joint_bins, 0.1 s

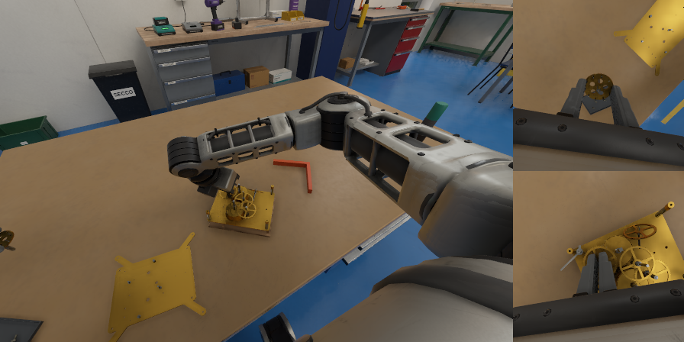R joints 78 20 -96 96 57 -100 124, 466 -107 75, 28 -37 -89, -73 -68 6, 4. L joints 76 66 -66 109 90 -98 -27, 419 298 197, 4 -8 -100, -93 -37 -1, 37. Torso joints 376. Base. Head -25 45. Camera 114 -34 492, 64 -30 -71, -42 -91 0

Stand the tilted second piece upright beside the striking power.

128 130 129 129 128 129 128 0 128 128 128 128 128 128 128 64 128 128 128 128 128 128
